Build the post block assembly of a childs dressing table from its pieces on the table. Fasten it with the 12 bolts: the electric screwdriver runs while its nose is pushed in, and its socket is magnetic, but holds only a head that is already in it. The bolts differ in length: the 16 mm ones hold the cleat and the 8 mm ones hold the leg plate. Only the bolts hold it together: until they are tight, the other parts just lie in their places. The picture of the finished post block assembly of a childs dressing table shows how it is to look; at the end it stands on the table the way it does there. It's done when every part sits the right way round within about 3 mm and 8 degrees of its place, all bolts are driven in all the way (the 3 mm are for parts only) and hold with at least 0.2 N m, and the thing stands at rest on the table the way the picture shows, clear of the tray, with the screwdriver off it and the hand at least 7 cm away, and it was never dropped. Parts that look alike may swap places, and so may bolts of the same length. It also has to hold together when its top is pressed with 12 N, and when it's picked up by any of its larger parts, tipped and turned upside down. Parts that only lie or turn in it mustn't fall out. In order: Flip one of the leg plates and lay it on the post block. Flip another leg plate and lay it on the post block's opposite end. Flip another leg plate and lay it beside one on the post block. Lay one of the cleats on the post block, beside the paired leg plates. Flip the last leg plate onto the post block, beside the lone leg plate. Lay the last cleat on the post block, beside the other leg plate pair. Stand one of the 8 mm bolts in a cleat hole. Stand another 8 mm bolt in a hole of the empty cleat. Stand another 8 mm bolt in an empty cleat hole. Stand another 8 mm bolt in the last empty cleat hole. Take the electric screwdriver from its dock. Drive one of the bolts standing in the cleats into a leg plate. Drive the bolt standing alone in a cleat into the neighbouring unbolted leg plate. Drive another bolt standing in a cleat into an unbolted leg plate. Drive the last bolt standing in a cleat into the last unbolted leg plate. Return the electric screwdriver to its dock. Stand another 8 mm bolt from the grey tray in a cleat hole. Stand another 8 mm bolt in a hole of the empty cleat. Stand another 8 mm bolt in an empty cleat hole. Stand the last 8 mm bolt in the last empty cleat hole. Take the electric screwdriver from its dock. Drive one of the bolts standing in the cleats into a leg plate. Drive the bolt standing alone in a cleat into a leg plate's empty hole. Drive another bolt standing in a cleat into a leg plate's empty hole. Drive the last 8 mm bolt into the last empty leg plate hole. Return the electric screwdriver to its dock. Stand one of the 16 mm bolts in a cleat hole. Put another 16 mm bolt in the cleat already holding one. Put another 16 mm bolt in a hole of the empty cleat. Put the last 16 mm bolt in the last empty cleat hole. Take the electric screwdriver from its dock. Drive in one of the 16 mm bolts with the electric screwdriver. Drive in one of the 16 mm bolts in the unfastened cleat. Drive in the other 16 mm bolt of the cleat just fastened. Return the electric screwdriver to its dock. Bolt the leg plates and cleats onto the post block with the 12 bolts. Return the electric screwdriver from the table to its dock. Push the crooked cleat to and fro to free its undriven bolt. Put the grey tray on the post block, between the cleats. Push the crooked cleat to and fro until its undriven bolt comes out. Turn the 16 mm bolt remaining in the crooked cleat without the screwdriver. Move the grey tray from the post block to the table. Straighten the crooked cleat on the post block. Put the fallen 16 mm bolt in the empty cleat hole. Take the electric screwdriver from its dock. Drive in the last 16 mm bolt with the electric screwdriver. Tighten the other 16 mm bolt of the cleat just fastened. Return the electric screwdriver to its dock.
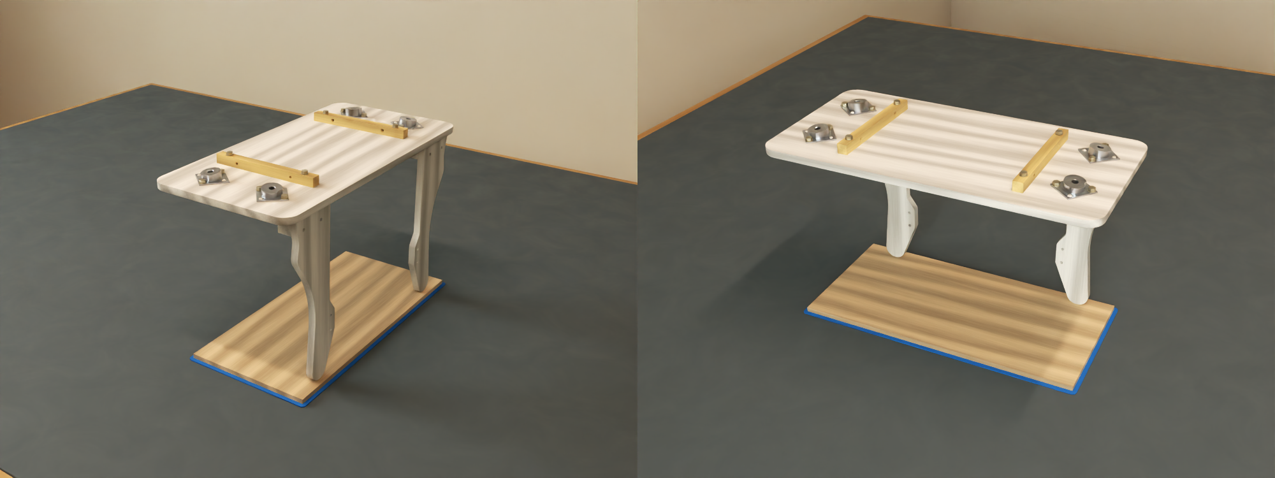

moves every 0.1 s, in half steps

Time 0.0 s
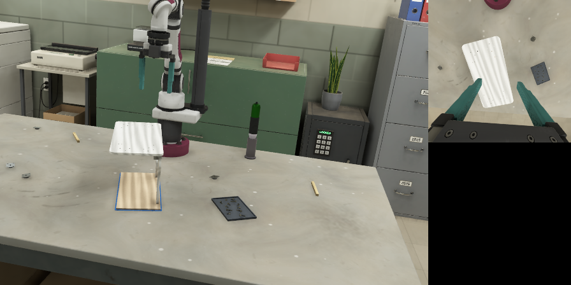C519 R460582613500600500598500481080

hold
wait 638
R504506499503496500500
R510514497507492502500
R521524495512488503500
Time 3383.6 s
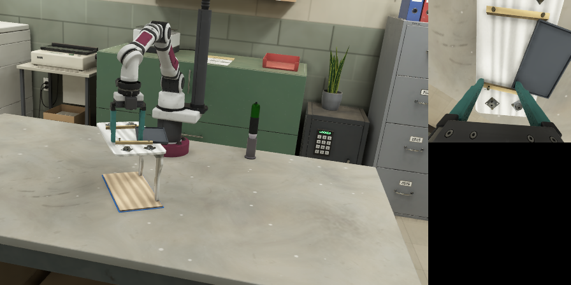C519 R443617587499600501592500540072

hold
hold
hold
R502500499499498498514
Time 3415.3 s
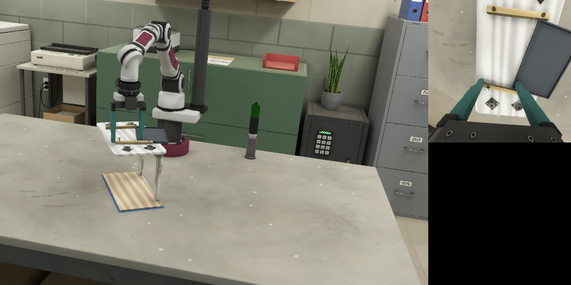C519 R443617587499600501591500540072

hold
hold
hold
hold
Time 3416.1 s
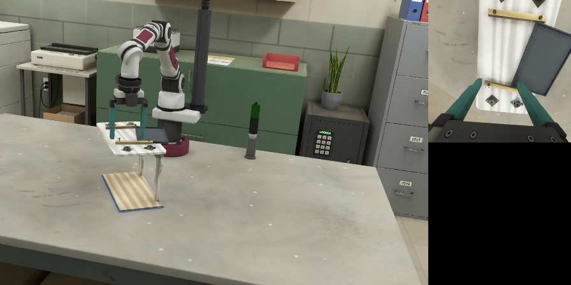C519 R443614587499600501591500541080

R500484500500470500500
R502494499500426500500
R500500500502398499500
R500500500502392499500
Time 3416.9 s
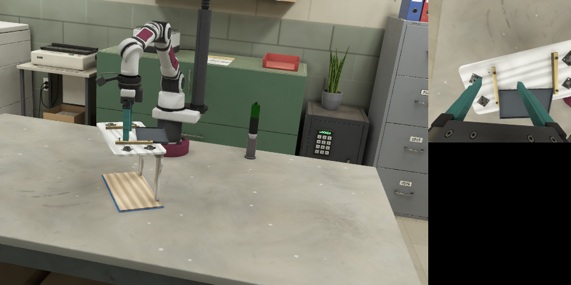C519 R443612587499600501482498598080

R498502474500422500500
R492502436500466500500
R494502428
R498502457
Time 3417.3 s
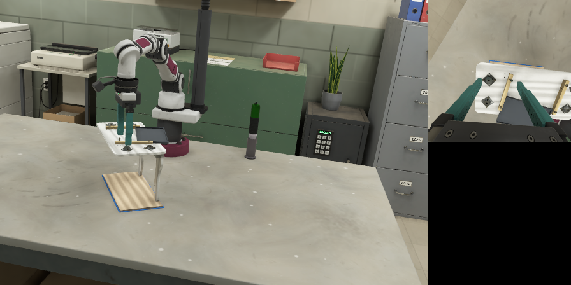C519 R443613576499600502458498591080

R499504486
R499512496497500500500
R500520497
R500520500
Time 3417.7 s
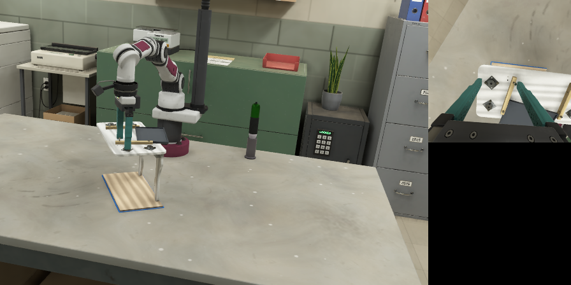C519 R443616575499600501458499591080

R500516500
R500510500
R502508499
hold
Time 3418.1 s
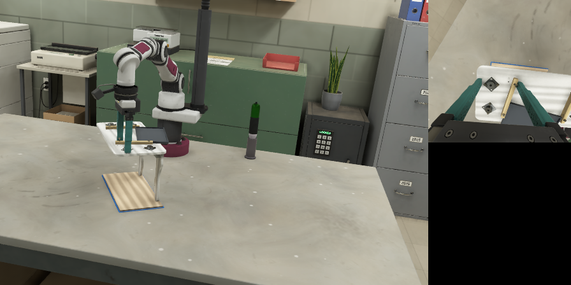C519 R443618575499600501458499591080

hold
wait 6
R500500500500500500492
hold
hold
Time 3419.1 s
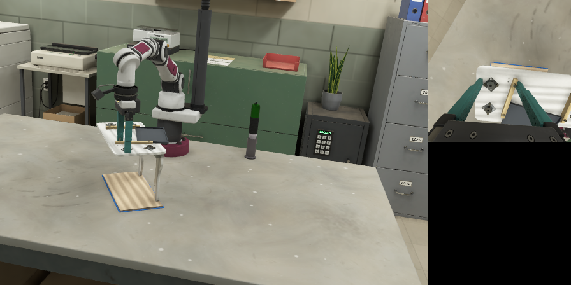C519 R443618575499600501458499591076

hold
R500500500500500500479
R502500499
R500500500
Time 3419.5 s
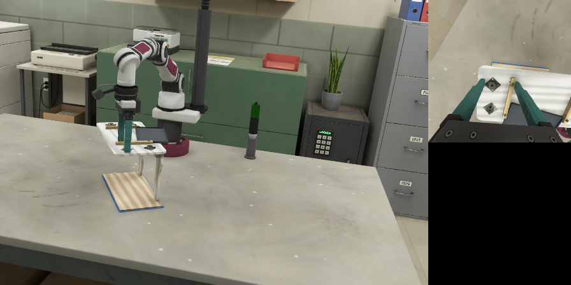C519 R443618575499600500459499591066

R500500500
hold
R502500499
hold
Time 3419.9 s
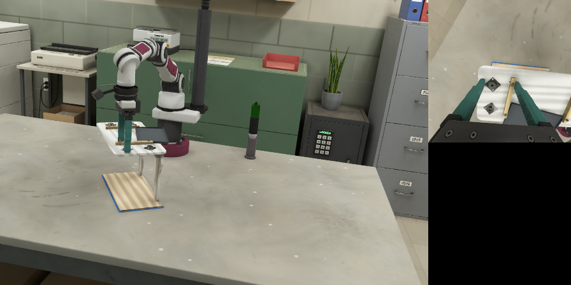C519 R443618575500600501459499591066

hold
hold
hold
hold
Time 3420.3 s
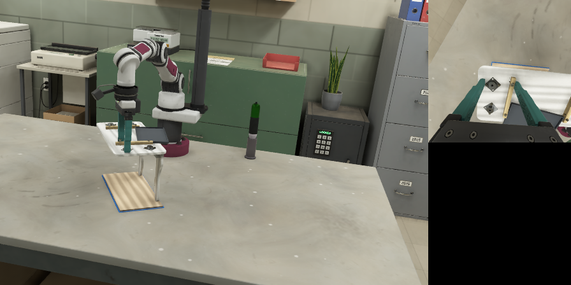C519 R443618575499600501459499591066

hold
hold
hold
hold
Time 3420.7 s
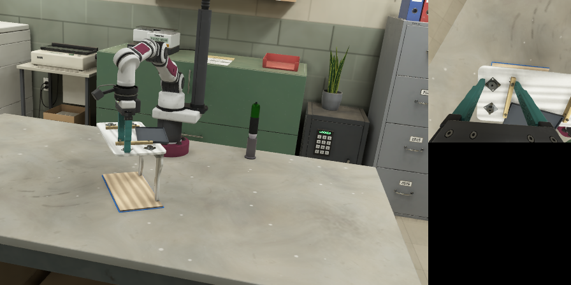C519 R443618575499600501459499591066

hold
hold
R500500497500498500514
R500500497500498500510
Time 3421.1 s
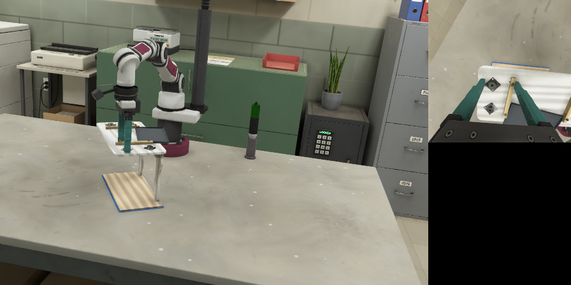C519 R443618574500600501459499591071

hold
hold
hold
R501490502
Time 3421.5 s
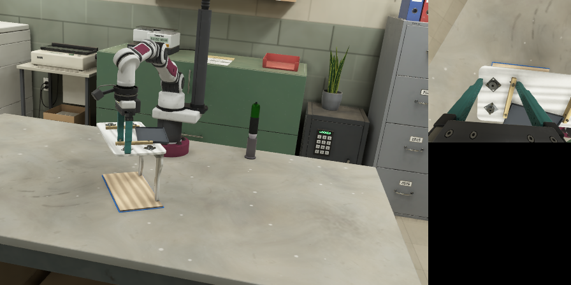C519 R443618574499600501459499591076

R501480502
R500476500
R500476500
R498484507500494500500
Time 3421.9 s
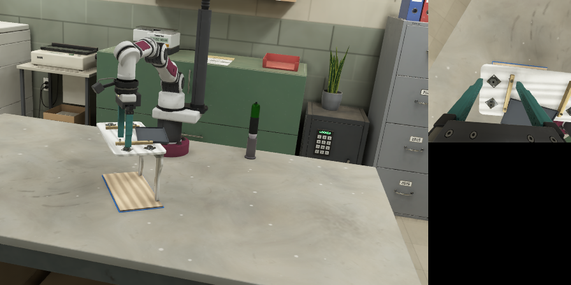C519 R443613574499600501458499591076

R494492515500486500500
R492498513500488500500
hold
hold
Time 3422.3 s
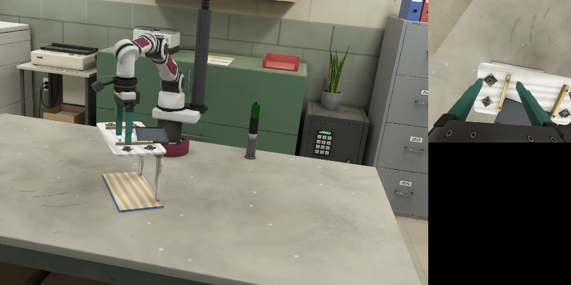C519 R442612576499600500452499588076

R501500502501500502460
R501500502501500502460
R500500500500500500460
R500500500500500500460
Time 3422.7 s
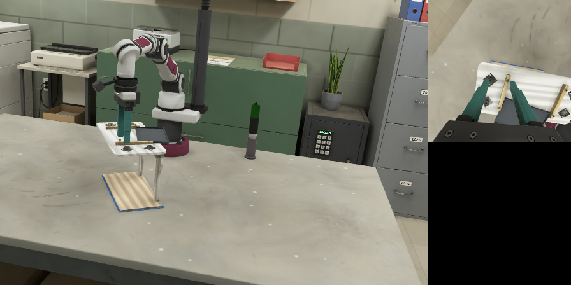C519 R442612576499600501452499588040

R500500500500500500460
R500500500500500500466
hold
hold
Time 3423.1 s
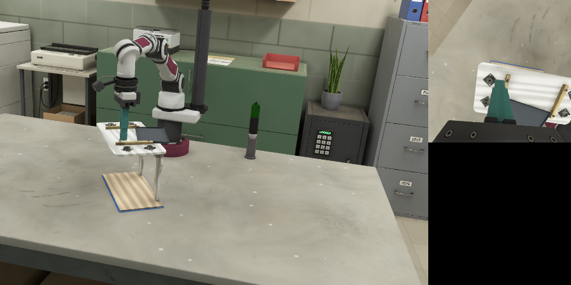C519 R442612576499600501452499588000

hold
R502508499
R502518499
R500520500
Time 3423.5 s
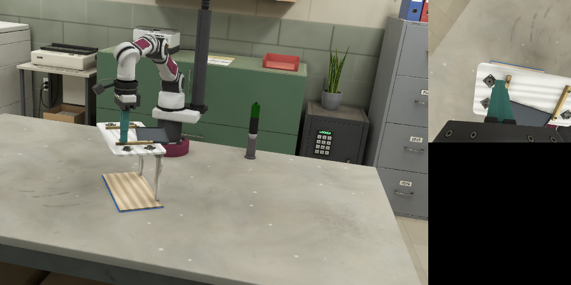C519 R442615576499600501452499588000

R499514498
R499510498
R500510500
hold
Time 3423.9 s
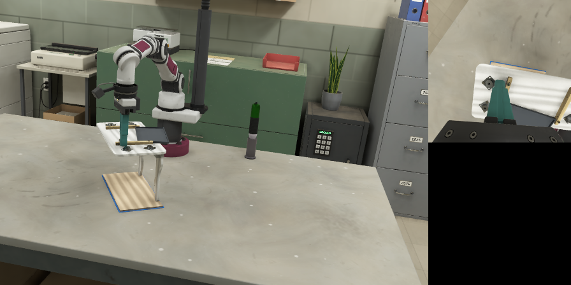C519 R442617576499600501452499588000

hold
hold
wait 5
R500500500500500500514
R500500500500500500512
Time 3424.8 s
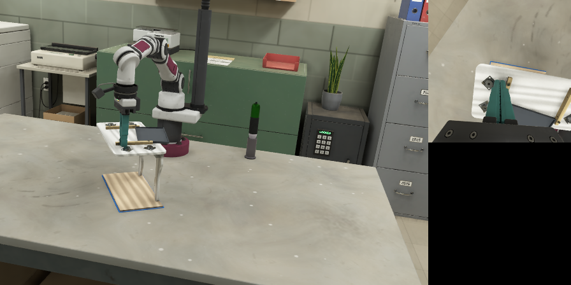C519 R442617576499600501452499588007

hold
hold
R500500500500498500517
hold
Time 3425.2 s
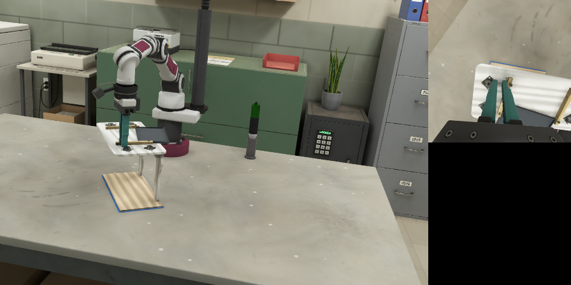C519 R442617576499600501452499588009

hold
hold
hold
hold
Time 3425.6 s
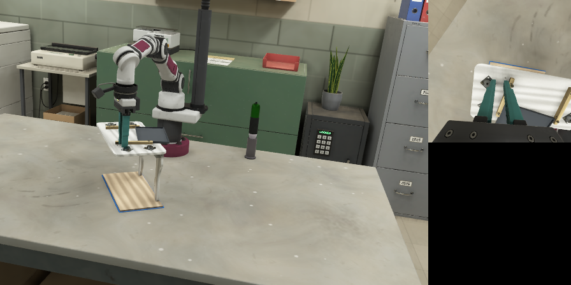C519 R442617577499600501453498588017

hold
hold
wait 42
R500500497
hold
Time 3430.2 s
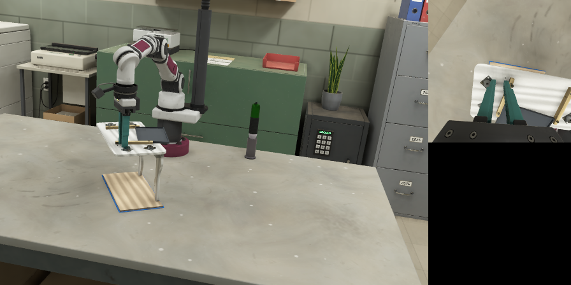C519 R442617577499600501452498588017

R500500500
hold
hold
R500500500
hold
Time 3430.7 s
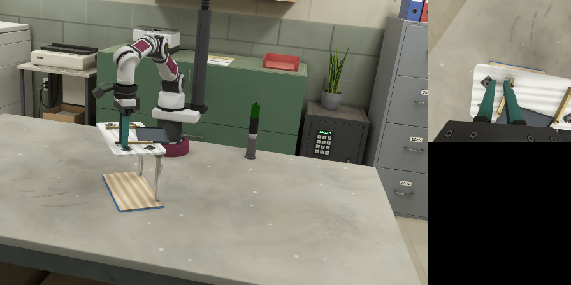C519 R442617577499600501452498588017

hold
hold
hold
hold
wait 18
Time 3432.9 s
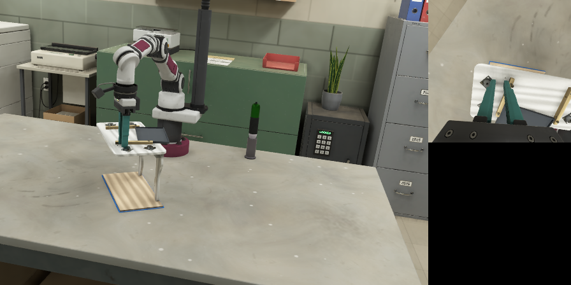C519 R442617577499600501452499588017

hold
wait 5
R500500500500500500492
hold
hold
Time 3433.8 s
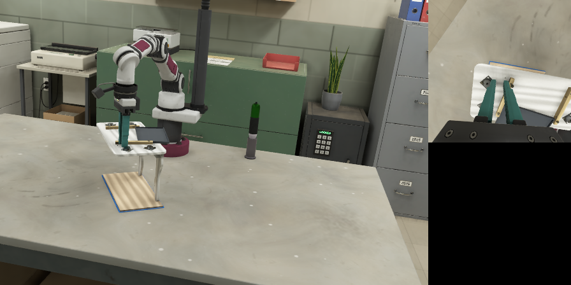C519 R442617577499600501452499588010

hold
R500498500
R500488500
R500482500
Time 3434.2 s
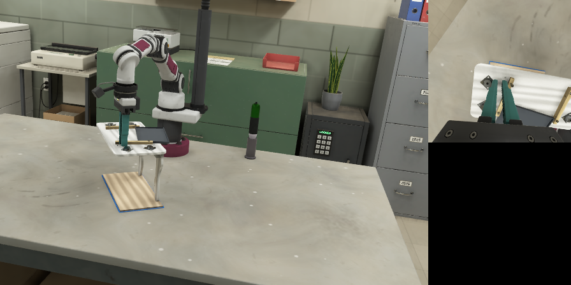C519 R442616577499600501452499588009

R500478500
R500482500500514500500
R500490500500546500500
R499498498500576500500
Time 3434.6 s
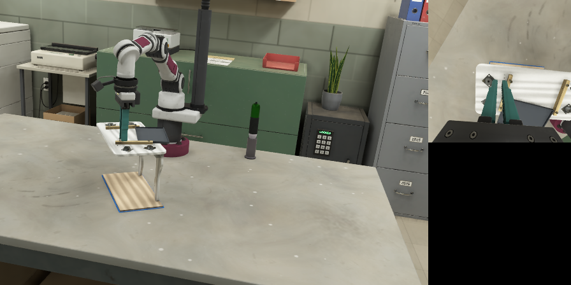C519 R442613577499600501459499591009

R500502500500588500500
R500502500500590500500
R500500500500590500500
R500500500500590500500
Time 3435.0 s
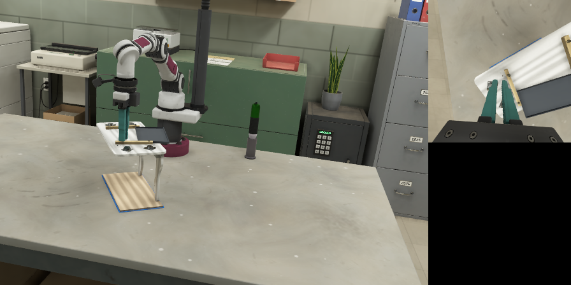C519 R442613577499600501521499598009

R500500500500590500500
R500500500500592500500
R500500500500592500500
R502500509500576500500
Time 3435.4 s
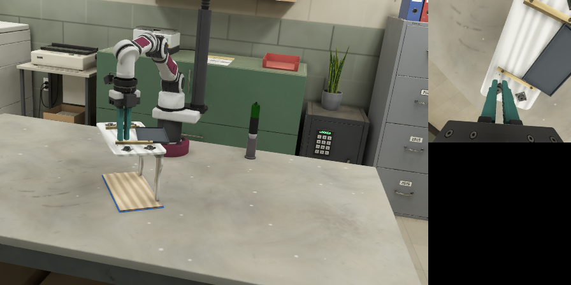C519 R442613577500600501577500564009

R507500530500542500500
R511500549
R510500557
R508498551502500499540
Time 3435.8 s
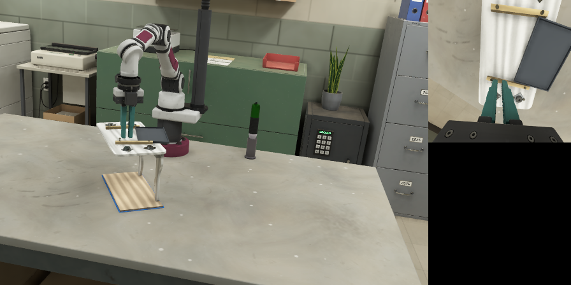C519 R443613586500600500591500541009

R504498529502500499540
R500500510502500499540
R498500501500500500540
R500500500500498500538
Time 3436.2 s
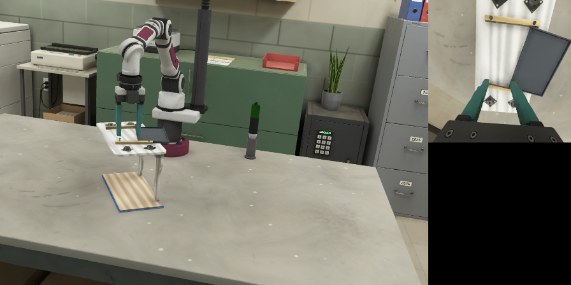C519 R444613589500600500591500541048

hold
hold
hold
R500504500
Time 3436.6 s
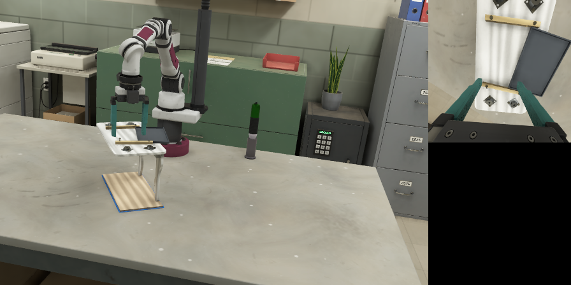C519 R444613589500600500591500542080

R500512500
R498516501
R498516501
R500512500
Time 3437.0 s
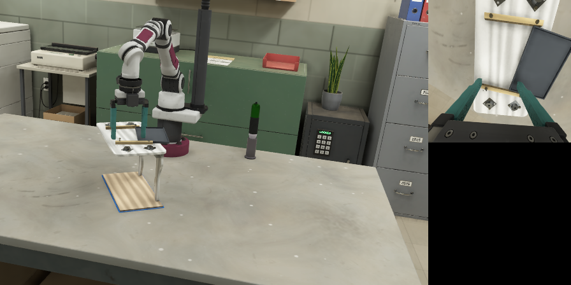C519 R444616590500600500591500542080

R500510500
R500506500
hold
hold
R500500500
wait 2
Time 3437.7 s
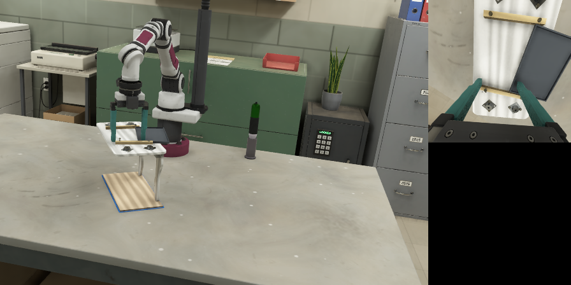C519 R444617589500600500591500542080

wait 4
R496500498
R492500496
R494500495
R498502494
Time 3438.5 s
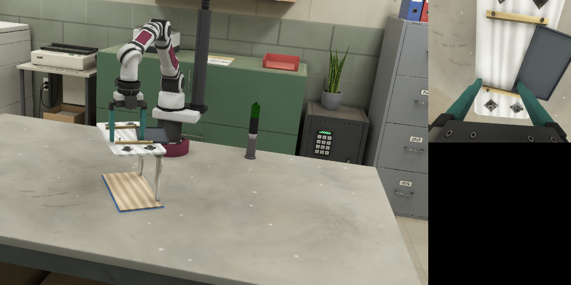C519 R443617589500600500591500542080

R501502492
R503500490
hold
R503500498
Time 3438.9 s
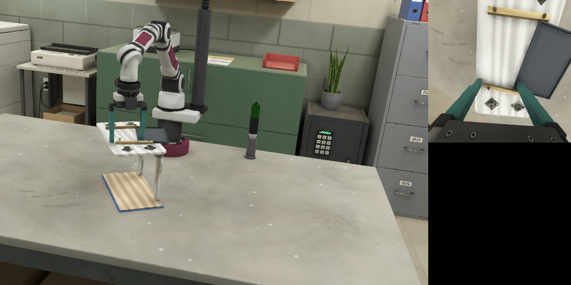C519 R443617587500600500591500542080

R502500499500500500480
hold
hold
hold
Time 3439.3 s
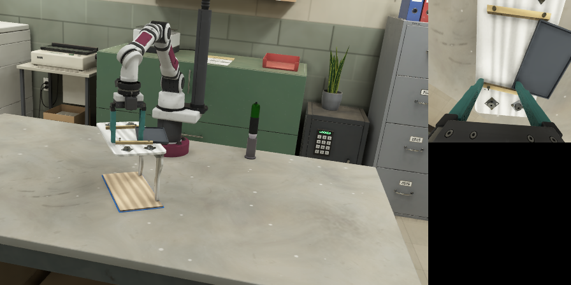C519 R443617587500600500591500541073

hold
hold
hold
hold
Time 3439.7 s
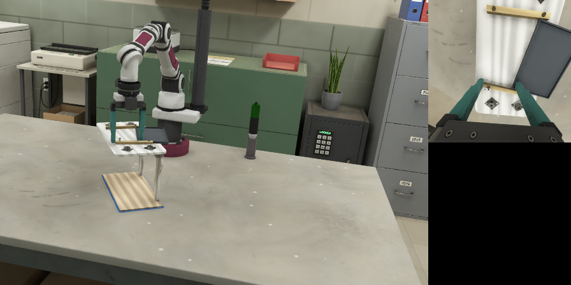C519 R443617587500600500591500541072

hold
hold
hold
hold
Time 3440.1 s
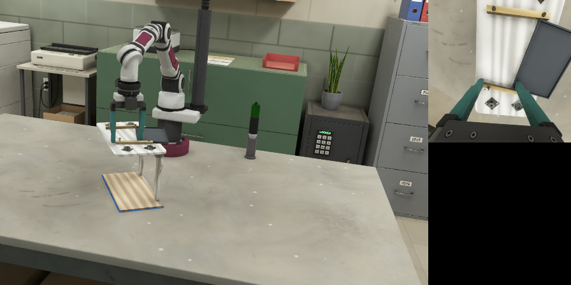C519 R443617587500600500591500541072

hold
hold
hold
hold
